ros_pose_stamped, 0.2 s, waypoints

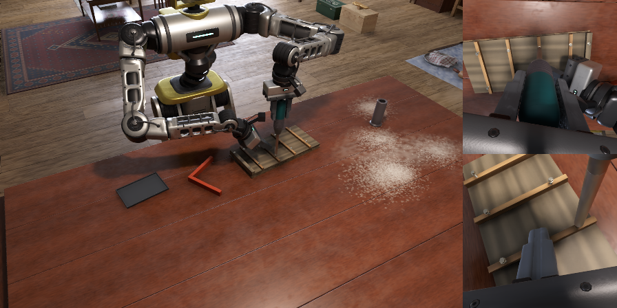R 372 126 42, 10 71 -70, 99 -14 0, 0. L 422 131 208, 0 0 -100, -18 -98 0, 34. Base. Camera 1241 -427 880, -69 32 -65, 43 90 -1
right_pose: {position: {x: 0.3720, y: 0.1258, z: 0.0419}, orientation: {x: -0.695, y: -0.604, z: -0.293, w: 0.257}}
right_gripper: {position: 0.0000}
left_pose: {position: {x: 0.4218, y: 0.1308, z: 0.2084}, orientation: {x: -0.996, y: 0.093, z: 0.000, w: 0.000}}
left_gripper: {position: 0.0343}
base: {forward: 0.0000, left: 0.0000, turn_left: 0.000}

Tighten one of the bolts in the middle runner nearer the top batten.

right_pose: {position: {x: 0.3716, y: 0.1243, z: 0.0362}, orientation: {x: -0.698, y: -0.605, z: -0.289, w: 0.253}}
left_pose: {position: {x: 0.4222, y: 0.1317, z: 0.2044}, orientation: {x: -0.996, y: 0.093, z: 0.001, w: 0.000}}
left_gripper: {position: 0.0004}
base: {forward: -0.0002, left: 0.0000, turn_left: 0.000}
